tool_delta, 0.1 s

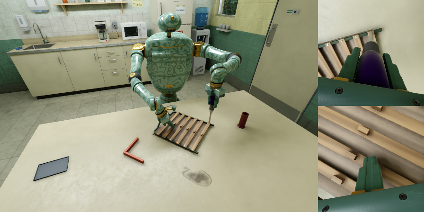R 65 658 750, 50 86 5, 10 0 -100, 0. L 313 523 790, 1 100 0, 46 -1 -89, 37. Base. Camera 692, -2 55 83, 100 3 0

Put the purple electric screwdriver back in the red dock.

R497499505500499500500 L502503474500500500489 B500500500
